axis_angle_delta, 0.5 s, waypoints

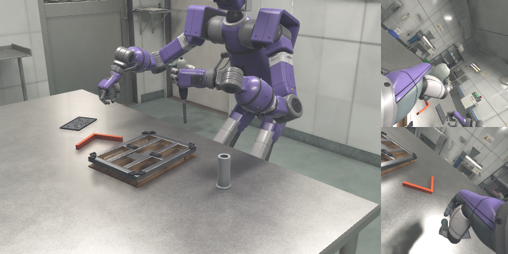R 520 -336 93, 0 0 -100, 100 0 0, 1, tips 17 35 106, 18 59 108, 6 43 74, -10 40 66. L 532 70 310, -13 -99 1, -99 13 0, 0, tips 35 -64 103, 20 -38 67, 5 -37 67, -10 -34 62. Base. Camera 1514 1106 636, -67 -65 -35, -69 72 -1

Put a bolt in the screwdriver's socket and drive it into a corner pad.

right position: 0.0 0.0 0.0; rotation: 0.96 0.17 0.23 0.1; gripper: 0.1; thumb: 0.0 0.0 0.1; index: 0.0 0.0 0.0; middle: 0.0 0.0 0.0; ring: 0.0 0.0 0.0
left position: 0.0 -0.1 0.0; rotation: 0.98 -0.19 -0.03 0.4; thumb: -0.1 -0.2 -0.1; index: 0.1 -1.0 -0.9; middle: -0.1 -1.1 -0.7; ring: -0.1 -0.9 -1.0
base: 3.7 -6.8 -0.1
